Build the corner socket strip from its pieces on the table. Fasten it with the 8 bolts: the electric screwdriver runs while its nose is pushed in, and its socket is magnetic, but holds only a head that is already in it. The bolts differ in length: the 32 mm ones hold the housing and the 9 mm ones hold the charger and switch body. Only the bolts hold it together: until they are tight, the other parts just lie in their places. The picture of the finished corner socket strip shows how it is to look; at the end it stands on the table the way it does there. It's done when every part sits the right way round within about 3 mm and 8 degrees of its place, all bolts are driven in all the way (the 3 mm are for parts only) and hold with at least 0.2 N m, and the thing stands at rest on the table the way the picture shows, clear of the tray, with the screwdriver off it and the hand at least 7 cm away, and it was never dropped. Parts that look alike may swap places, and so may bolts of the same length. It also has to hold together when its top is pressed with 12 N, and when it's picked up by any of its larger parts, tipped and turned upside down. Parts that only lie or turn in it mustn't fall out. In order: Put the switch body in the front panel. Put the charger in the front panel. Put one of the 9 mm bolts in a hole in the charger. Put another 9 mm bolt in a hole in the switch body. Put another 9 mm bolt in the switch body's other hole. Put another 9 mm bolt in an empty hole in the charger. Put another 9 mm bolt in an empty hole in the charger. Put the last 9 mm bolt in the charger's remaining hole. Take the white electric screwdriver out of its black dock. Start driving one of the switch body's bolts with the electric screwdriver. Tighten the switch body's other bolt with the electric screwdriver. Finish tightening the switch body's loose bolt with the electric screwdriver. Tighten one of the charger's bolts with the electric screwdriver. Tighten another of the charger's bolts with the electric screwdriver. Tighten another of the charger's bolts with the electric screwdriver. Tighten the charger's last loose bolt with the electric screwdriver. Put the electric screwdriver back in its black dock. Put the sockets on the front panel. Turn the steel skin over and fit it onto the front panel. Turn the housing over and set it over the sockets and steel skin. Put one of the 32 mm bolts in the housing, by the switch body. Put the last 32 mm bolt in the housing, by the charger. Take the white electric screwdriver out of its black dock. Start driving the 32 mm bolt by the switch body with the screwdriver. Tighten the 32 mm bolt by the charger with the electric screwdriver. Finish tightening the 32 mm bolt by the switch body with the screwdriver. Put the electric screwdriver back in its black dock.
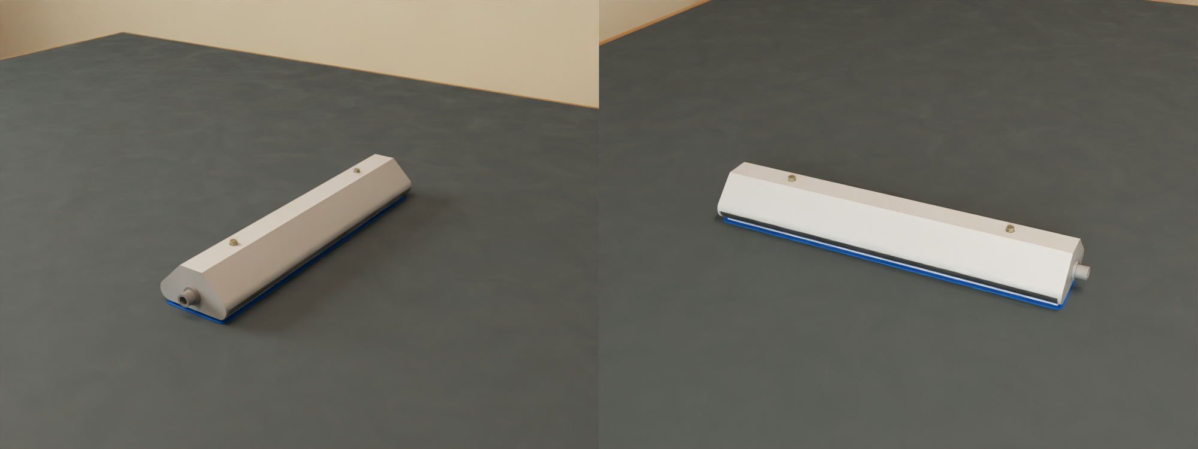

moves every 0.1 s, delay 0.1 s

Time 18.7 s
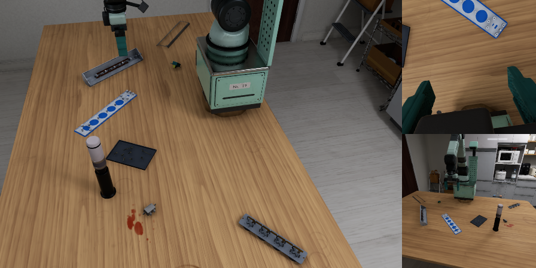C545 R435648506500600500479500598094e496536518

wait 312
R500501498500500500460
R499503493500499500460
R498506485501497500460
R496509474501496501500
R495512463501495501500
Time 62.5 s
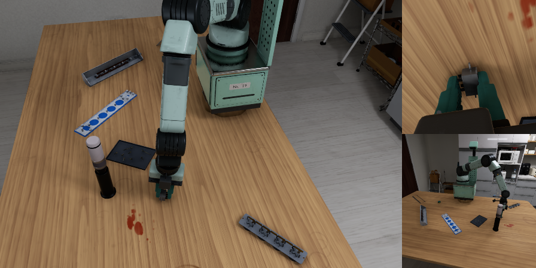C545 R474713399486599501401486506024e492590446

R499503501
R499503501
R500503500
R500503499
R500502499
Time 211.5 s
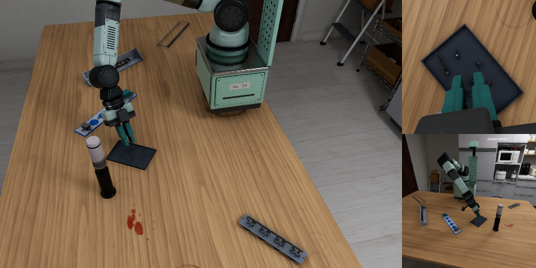C545 R444704444528587461423497437013e440594522

R516499490492504491500
R511498493494503494500
R507499496496502496500
R503499499
R501500500
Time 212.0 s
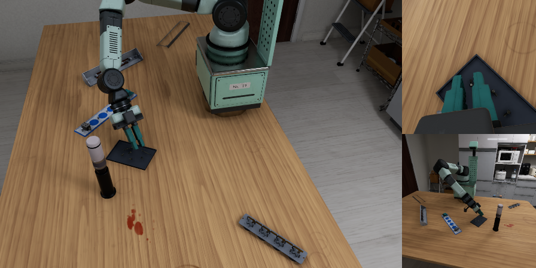C545 R452703439537576447418500442013e438605531

hold
hold
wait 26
R501501500499500499500
R501504499497501498500
R501508498495501497500
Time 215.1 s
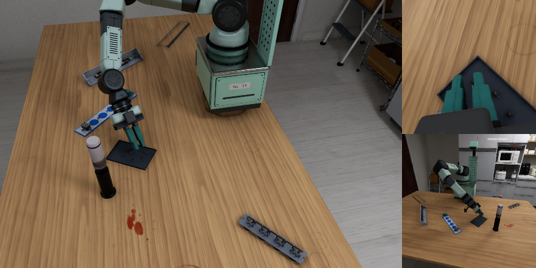C545 R452704439538575446418500442013e438606532

R502510497493501495500
R503511497491501494500
R502512497491501494500
R501512497493501495500
R501513498496501497500
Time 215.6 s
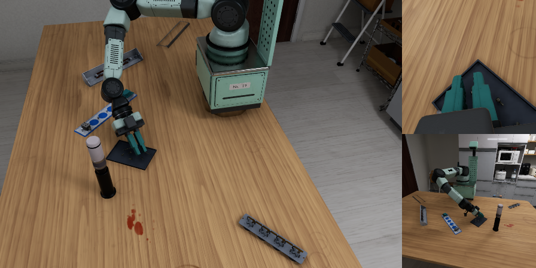C545 R453709437544563436417500444013e437623540

R501510499
hold
hold
hold
hold
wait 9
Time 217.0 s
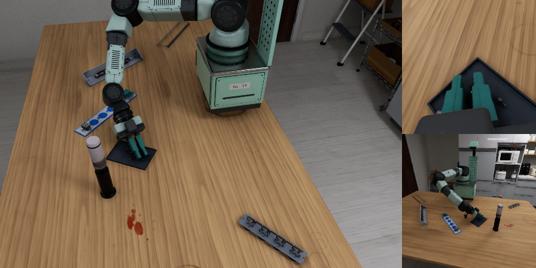C545 R453713437544561434417500445013e438630541

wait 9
R499501500
R498502500
R499502500
hold
R500500500500500500487
R499500500
hold
